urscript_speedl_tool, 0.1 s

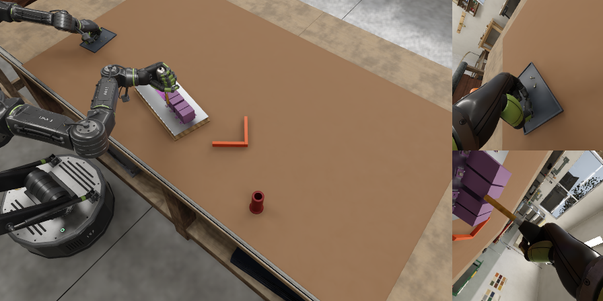R -170 899 841, 86 8 -51, 50 9 86, 0, tips 36 65 102, 20 36 70, 6 35 70, -9 31 66, -22 30 63. L -621 1103 1323, -14 98 15, -58 4 -81, 1, tips 18 -35 106, 18 -59 108, 6 -44 74, -10 -40 66, -22 -39 59. Base. Camera 1863, 0 84 54, 100 0 0

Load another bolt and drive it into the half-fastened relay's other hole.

speedl(in_tool([0.000, 0.000, 0.000, 0.00, 0.00, 0.00]), a=5) # right
rq_move(255) # right
set_thumb([0.000, 0.000, 0.000]) # right
set_index([0.000, 0.000, 0.000]) # right
set_middle([0.000, 0.000, 0.000]) # right
set_ring([0.000, 0.000, 0.000]) # right
set_little([0.000, 0.000, 0.000]) # right
speedl(in_tool([0.000, 0.000, 0.000, 0.00, 0.00, 0.00]), a=5) # left
rq_move(253) # left
set_thumb([0.000, 0.000, 0.000]) # left
set_index([0.000, 0.000, 0.000]) # left
set_middle([0.000, 0.000, 0.000]) # left
set_ring([0.000, 0.000, 0.000]) # left
set_little([0.000, 0.000, 0.000]) # left
set_base([0.000, 0.000, 0.00])
